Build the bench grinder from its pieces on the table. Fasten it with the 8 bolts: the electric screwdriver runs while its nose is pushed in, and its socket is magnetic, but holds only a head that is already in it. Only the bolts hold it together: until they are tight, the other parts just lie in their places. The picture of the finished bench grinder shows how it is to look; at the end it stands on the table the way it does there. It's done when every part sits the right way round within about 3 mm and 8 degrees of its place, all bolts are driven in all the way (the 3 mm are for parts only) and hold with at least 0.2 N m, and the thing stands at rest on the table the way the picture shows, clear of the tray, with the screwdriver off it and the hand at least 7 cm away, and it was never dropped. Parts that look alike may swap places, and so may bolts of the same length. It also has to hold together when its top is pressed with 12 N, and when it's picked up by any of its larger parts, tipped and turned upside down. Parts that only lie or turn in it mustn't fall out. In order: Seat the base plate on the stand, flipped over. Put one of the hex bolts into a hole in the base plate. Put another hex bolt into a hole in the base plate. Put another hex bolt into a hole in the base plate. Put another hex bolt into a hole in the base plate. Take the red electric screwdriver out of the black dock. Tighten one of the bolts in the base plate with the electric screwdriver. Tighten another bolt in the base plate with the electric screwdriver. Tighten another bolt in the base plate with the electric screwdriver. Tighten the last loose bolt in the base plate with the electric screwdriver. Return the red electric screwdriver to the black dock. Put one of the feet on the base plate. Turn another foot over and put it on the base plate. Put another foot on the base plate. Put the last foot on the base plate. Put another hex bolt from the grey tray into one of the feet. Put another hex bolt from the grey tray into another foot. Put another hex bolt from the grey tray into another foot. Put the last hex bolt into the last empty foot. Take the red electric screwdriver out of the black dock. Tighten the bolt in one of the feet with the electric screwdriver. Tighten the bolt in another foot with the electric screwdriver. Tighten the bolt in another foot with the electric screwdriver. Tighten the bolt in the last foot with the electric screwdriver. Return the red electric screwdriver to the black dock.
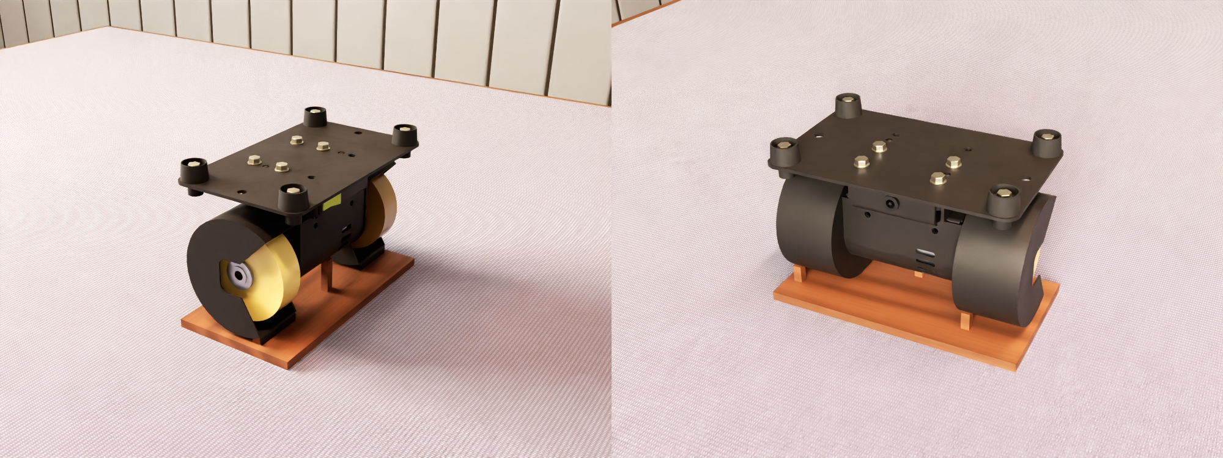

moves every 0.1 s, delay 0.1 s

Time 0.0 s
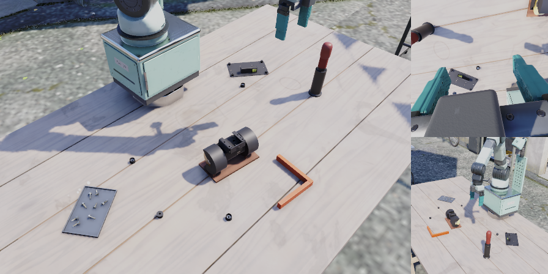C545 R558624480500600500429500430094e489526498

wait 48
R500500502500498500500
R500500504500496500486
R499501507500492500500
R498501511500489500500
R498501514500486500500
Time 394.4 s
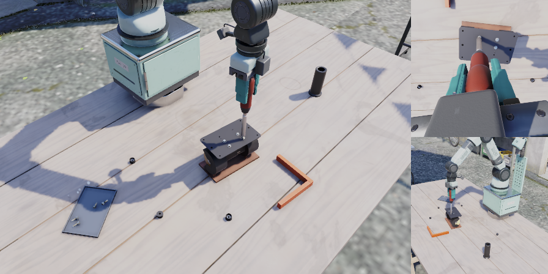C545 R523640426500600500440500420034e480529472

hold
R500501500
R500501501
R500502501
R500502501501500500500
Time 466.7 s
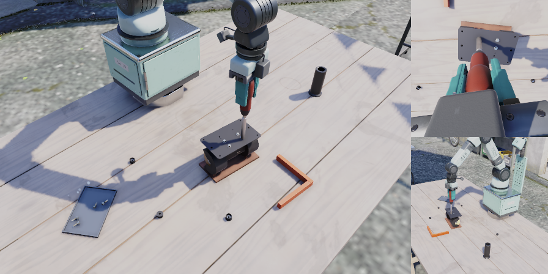C545 R523641426500600500439500420034e481530471

R500503500
hold
hold
R500503500
hold
hold
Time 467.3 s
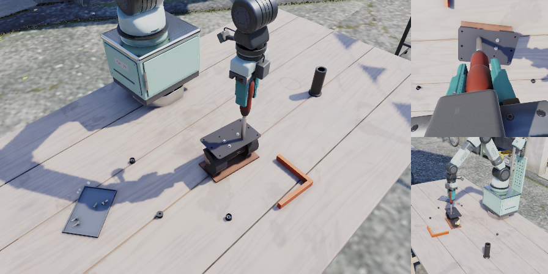C545 R523642426500600500439500420034e481530471

R500503500
hold
hold
R500503500
hold
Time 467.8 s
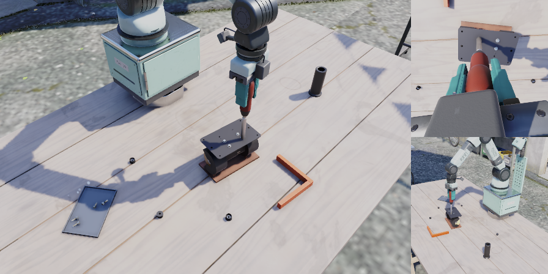C545 R523642426500600500440500420034e481530471

hold
R500504500
hold
hold
hold
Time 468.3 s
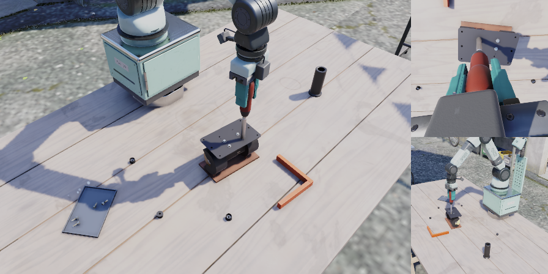C545 R523642426500600500440500420034e481530471

hold
hold
hold
R499504500
hold
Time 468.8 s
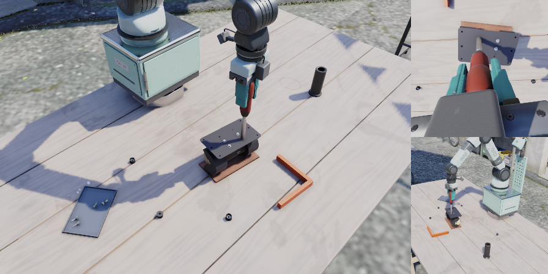C545 R523642426500600500440500420034e481530471

hold
hold
R500503501
hold
hold
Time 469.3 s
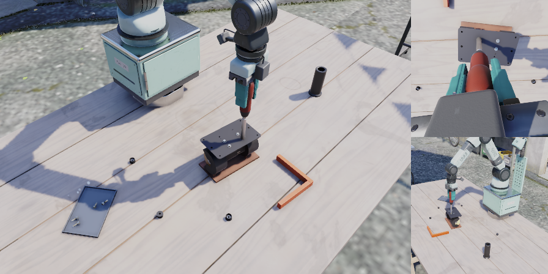C545 R523643426500600500440500420034e481530471

R500503500
R500504500
hold
hold
hold
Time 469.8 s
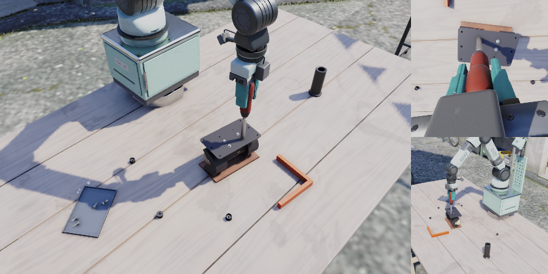C545 R523643426500600500440500420034e481531471

hold
hold
hold
R499504500
hold
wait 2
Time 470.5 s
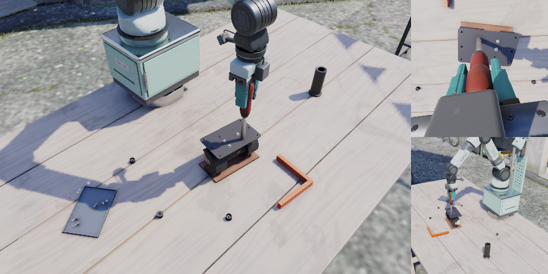C545 R523643426500600500440500420034e481531471

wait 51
R500502500
R500500500499500500500
R500496501
R500493501499500500500
R504489503
R510487506500498500500
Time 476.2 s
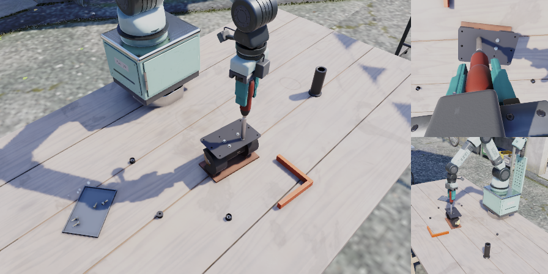C545 R524640427500600499439499420034e480529472

R519488512500495500500
R527491518500494500500
R535495525500492500500
R539498529500491500500
R543498533500490500500
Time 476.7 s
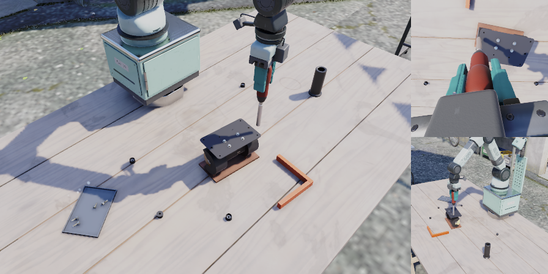C545 R539637438500600499450499413034e486530477

R543497534500490500500
R544498537500489500500
R540499537500490500500
R538499538500490499500
R535499535500491499500
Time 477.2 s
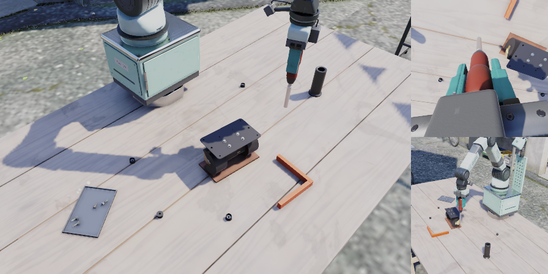C545 R560636457500600499467499406034e496534482

R533499535500492500500
R532499537500492500500
R531499537500491499500
R530499538500491500500
R529499539500492500500
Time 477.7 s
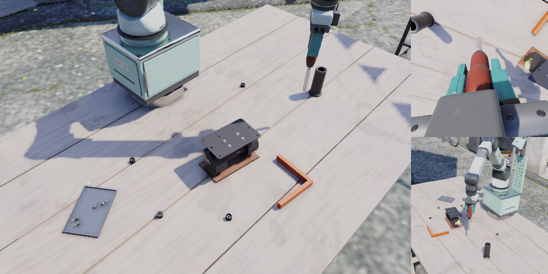C545 R577636477500600499482499402034e506539489

R528499541500492500500
R528499543501491500500
R529499545501491500500
R526501541500492499500
R522503535500493499500
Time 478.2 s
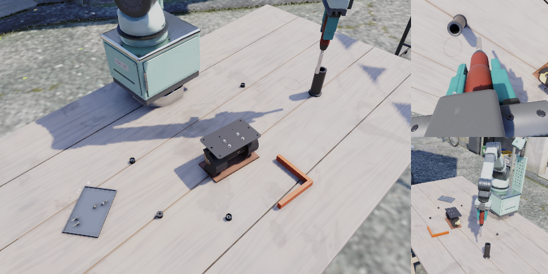C545 R591636500500600499498499400034e516546498

R517504529500494500500
R512504522500496500500
R507503512
R503502505500499500500
R501501501
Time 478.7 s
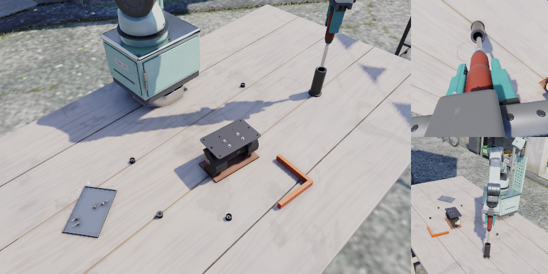C545 R597638510500600499504499400034e521551502

hold
hold
R500499500
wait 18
R500501500
R500504500501500500500
R501510500
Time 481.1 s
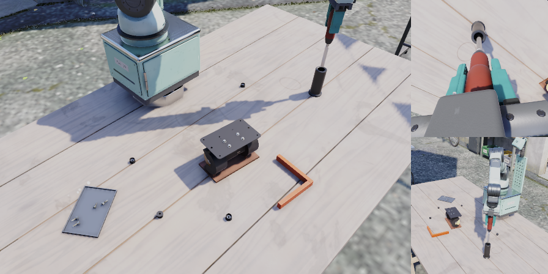C545 R597639510500600499504499400034e521552502

R501519500
R500527500500499501500
R500531500
R501531500500500500500
R500532501
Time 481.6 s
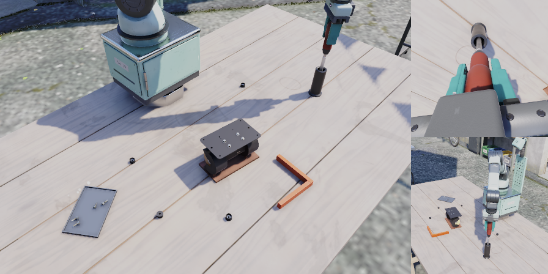C545 R597651510499600500505500400034e525558502

R500528501
R500519500
R500509500
R499504500
hold
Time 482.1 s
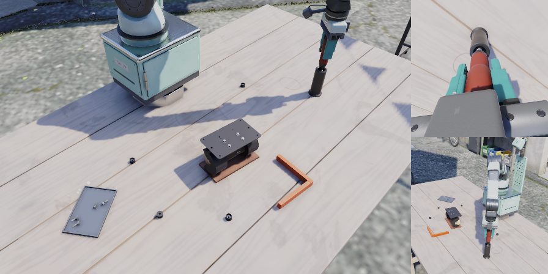C545 R597662510499600500505500400034e528562502

hold
hold
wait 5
R500501500
R500502500
R500504500
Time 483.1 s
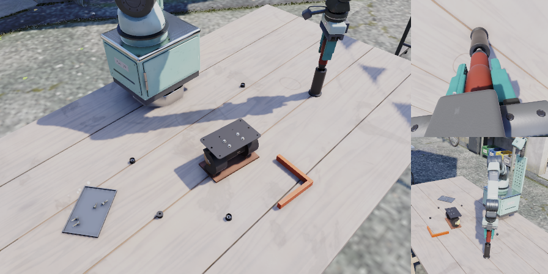C545 R597663510499600500505500400034e528563502

R501504499
R500504499
R500503499
R500503500
R500503500
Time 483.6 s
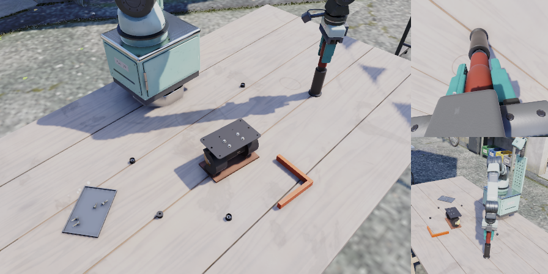C545 R597666510499600500505500400034e529564502

R500502500
hold
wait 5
R500500500500500500518
hold
hold
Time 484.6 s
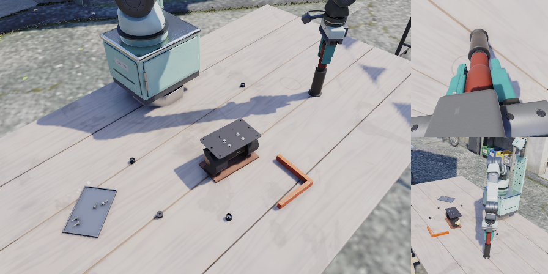C545 R597666510500600500505500400042e529564502

hold
hold
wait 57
R500498500
R500496500
R500490500
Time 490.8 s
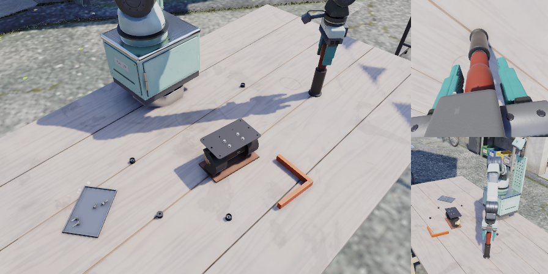C545 R597666510499600500505500400052e529564502

R500483500
R500476500
R500471500
R496468501500501500500
R490470502500503500500
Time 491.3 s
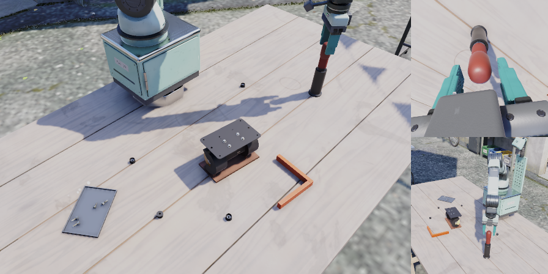C545 R596653510500600500504500400052e524557502

R481474503500506500480
R472481505500509500500
R463491507500511500500
R456500508500513500500
R452508508500515501500
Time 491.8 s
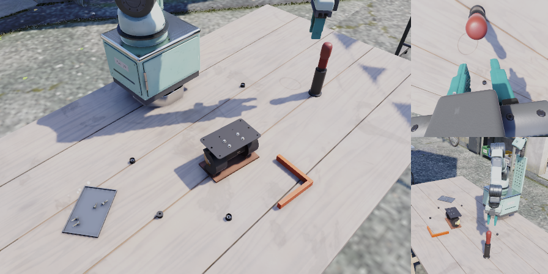C545 R580645512500600500487500401032e512542504

R454514508500514501500
R455521507500514500500
R456527506500514500500
R459530507500512500500
R462533507500511500500
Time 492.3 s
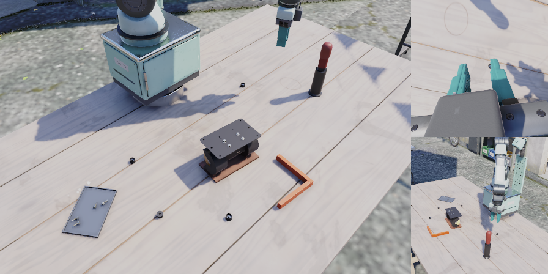C545 R556657516500600500462500407032e505535508

R465535506500511500500
R466538506500510500500
R468540506500510500500
R472538506500509500500
R475535505500508500500
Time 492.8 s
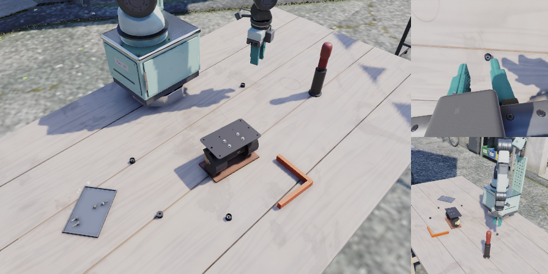C545 R539677519501600500446500416032e512541515

R480529504500506500500
R485522503500504500500
R491513502500502500500
R495507501500501500500
R498503500
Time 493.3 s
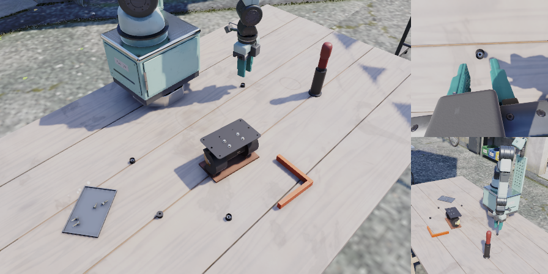C545 R532688520501600500440500420032e518548518

hold
R500500500
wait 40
R500501500500500500496
R500505500
R500511500
R501519500
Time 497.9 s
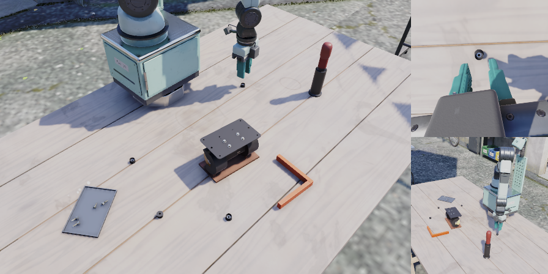C545 R532690520501600500440500420028e520550519

R500524500
R500523500
R500520500
R500513501
R500507501
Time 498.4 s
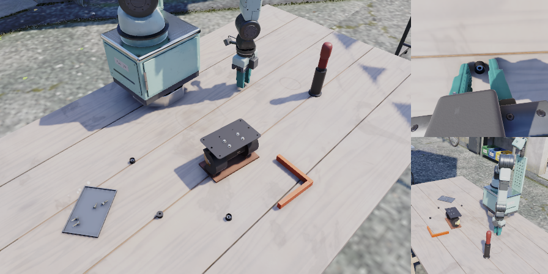C545 R532701520500600500440500420028e526561520

R500503500
R500502499
hold
hold
R500500500500500500472
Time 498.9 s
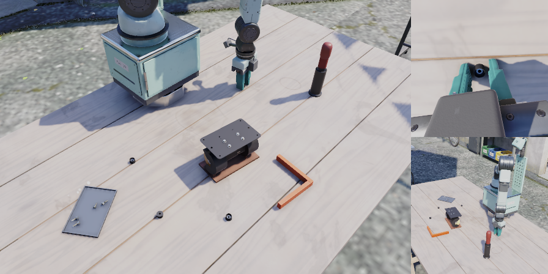C545 R532702520501600500440500420028e527562520

hold
hold
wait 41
R500499500
R500498500
R500496500
